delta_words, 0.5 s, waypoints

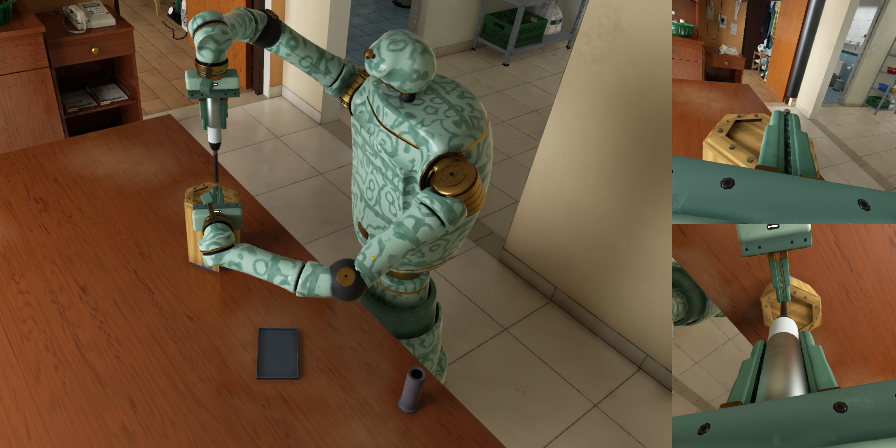R -215 693 1214, 0 100 0, -97 0 -26, 31. L -213 880 1203, -17 0 99, 99 -1 17, 2. Base. Camera 1133, 6 62 78, 100 -9 0

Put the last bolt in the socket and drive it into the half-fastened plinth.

R up 1 close 31 L right 1 down 7 near 2 tipaway 0 open 3
